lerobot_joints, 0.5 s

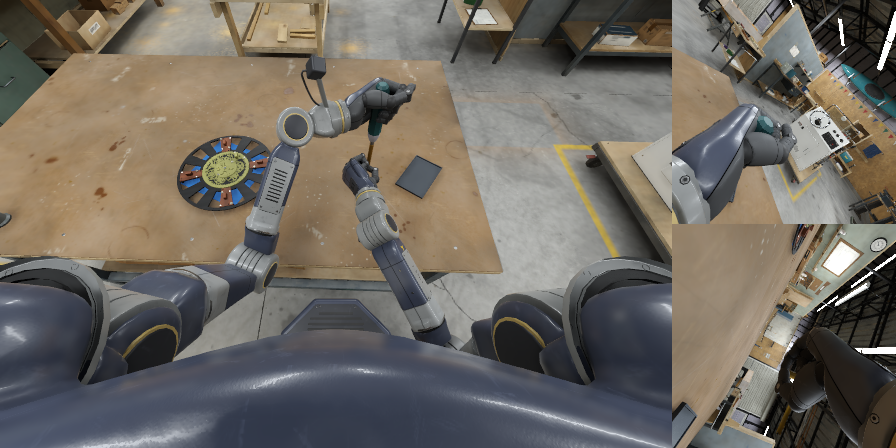R joints -6 -5 -24 110 -45 -33 -41, 516 -90 869, 84 -50 -21, 51 86 0, 0, tips 18 41 106, 19 52 108, 6 45 63, -10 43 56, -22 42 51. L joints -12 33 -11 92 65 -54 43, 491 -152 1064, -27 -96 -4, -96 27 -3, 0, tips 34 -65 102, 20 -41 65, 5 -40 66, -9 -34 61, -22 -33 58. Torso joints 510. Base. Head 0 64. Camera 95 0 1350, 44 0 -90, 0 -100 0
{"right_j1.pos": -5.6, "right_j2.pos": -5.2, "right_j3.pos": -23.9, "right_j4.pos": 109.6, "right_j5.pos": -44.8, "right_j6.pos": -33.0, "right_j7.pos": -40.9, "right_grip.pos": 0, "right_thumb_x.pos": 17.9, "right_thumb_y.pos": 40.6, "right_thumb_z.pos": 105.9, "right_index_x.pos": 19.0, "right_index_y.pos": 52.4, "right_index_z.pos": 107.7, "right_middle_x.pos": 6.3, "right_middle_y.pos": 44.9, "right_middle_z.pos": 62.5, "right_ring_x.pos": -9.8, "right_ring_y.pos": 42.8, "right_ring_z.pos": 55.9, "right_little_x.pos": -21.6, "right_little_y.pos": 42.0, "right_little_z.pos": 51.2, "left_j1.pos": -12.0, "left_j2.pos": 33.2, "left_j3.pos": -11.3, "left_j4.pos": 92.3, "left_j5.pos": 65.1, "left_j6.pos": -53.6, "left_j7.pos": 43.3, "left_grip.pos": 0, "left_thumb_x.pos": 34.5, "left_thumb_y.pos": -65.2, "left_thumb_z.pos": 101.8, "left_index_x.pos": 20.3, "left_index_y.pos": -41.3, "left_index_z.pos": 65.1, "left_middle_x.pos": 5.3, "left_middle_y.pos": -39.6, "left_middle_z.pos": 65.7, "left_ring_x.pos": -9.3, "left_ring_y.pos": -34.0, "left_ring_z.pos": 61.3, "left_little_x.pos": -22.3, "left_little_y.pos": -32.7, "left_little_z.pos": 58.4, "t1.pos": 510.3, "forward.pos": 0.0, "left.pos": 0.0, "turn_left.pos": 0.0, "pan.pos": 0.0, "tilt.pos": 63.7}

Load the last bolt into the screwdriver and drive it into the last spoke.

{"right_j1.pos": -5.5, "right_j2.pos": -3.6, "right_j3.pos": -26.6, "right_j4.pos": 108.4, "right_j5.pos": -51.0, "right_j6.pos": -37.5, "right_j7.pos": -34.5, "right_grip.pos": 0, "right_thumb_x.pos": 20.7, "right_thumb_y.pos": 54.6, "right_thumb_z.pos": 96.9, "right_index_x.pos": 22.0, "right_index_y.pos": 39.1, "right_index_z.pos": 98.4, "right_middle_x.pos": 6.3, "right_middle_y.pos": 44.3, "right_middle_z.pos": 63.3, "right_ring_x.pos": -10.4, "right_ring_y.pos": 42.6, "right_ring_z.pos": 55.9, "right_little_x.pos": -21.3, "right_little_y.pos": 41.5, "right_little_z.pos": 51.0, "left_j1.pos": -11.9, "left_j2.pos": 33.4, "left_j3.pos": -11.4, "left_j4.pos": 92.3, "left_j5.pos": 64.8, "left_j6.pos": -53.8, "left_j7.pos": 43.3, "left_grip.pos": 0, "left_thumb_x.pos": 34.4, "left_thumb_y.pos": -66.8, "left_thumb_z.pos": 100.9, "left_index_x.pos": 20.9, "left_index_y.pos": -46.7, "left_index_z.pos": 56.5, "left_middle_x.pos": 5.7, "left_middle_y.pos": -45.5, "left_middle_z.pos": 55.7, "left_ring_x.pos": -10.6, "left_ring_y.pos": -44.1, "left_ring_z.pos": 54.5, "left_little_x.pos": -21.7, "left_little_y.pos": -40.5, "left_little_z.pos": 50.4, "t1.pos": 510.3, "forward.pos": 0.0, "left.pos": 0.1, "turn_left.pos": 0.0, "pan.pos": -0.1, "tilt.pos": 63.6}
